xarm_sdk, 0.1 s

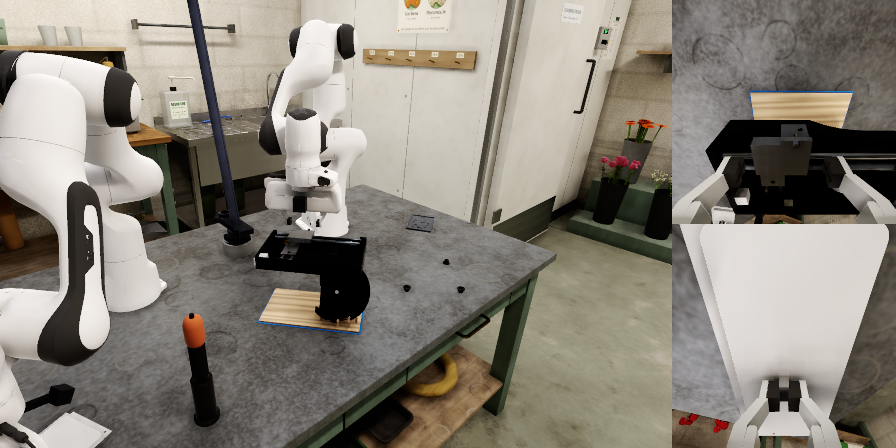R 533 -650 66, -1 1 -100, 90 44 0, 7. L 341 30 222, 1 -1 -100, 76 65 0, 70. Camera 1133 -550 649, -69 60 -41, 65 76 2
right.set_servo_cartesian([532.6, -649.9, 66.0, -180.0, -0.6, 115.8])
right.set_gripper_position(73)
left.set_servo_cartesian([341.2, 29.7, 222.2, -180.0, 0.5, 130.7])
left.set_gripper_position(739)

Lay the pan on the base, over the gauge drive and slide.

right.set_servo_cartesian([508.9, -627.2, 99.0, -180.3, -1.3, 119.8])
right.set_gripper_position(0)
left.set_servo_cartesian([351.5, 46.3, 246.2, -180.0, 0.5, 133.2])
left.set_gripper_position(315)
